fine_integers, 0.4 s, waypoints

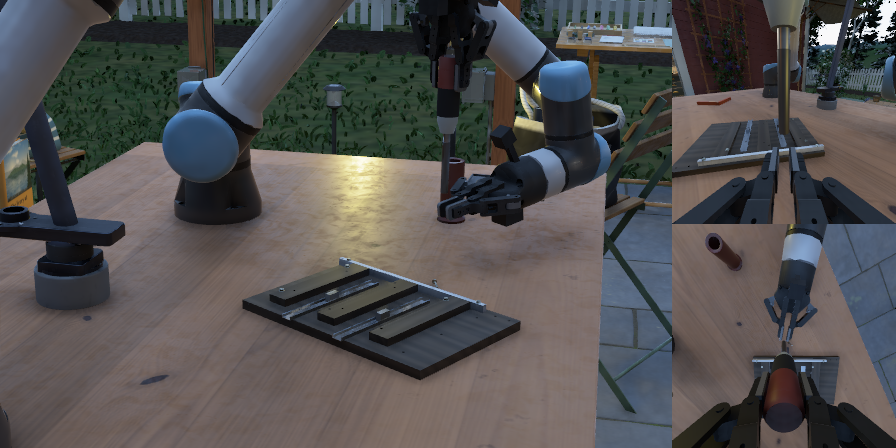R 482 217 1059, 0 0 -100, 87 -50 0, 31. L 496 234 859, -64 -76 -12, -76 65 0, 11. Camera 687 -1263 1324, -23 92 -31, 97 24 0
48181,21663,105947,-27154,-15769,40,3120,49598,23378,85922,7298,-15761,6442,1099

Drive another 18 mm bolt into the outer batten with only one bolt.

48186,21448,106189,-27154,-15774,59,996,49845,23642,85924,7299,-15760,6438,1100
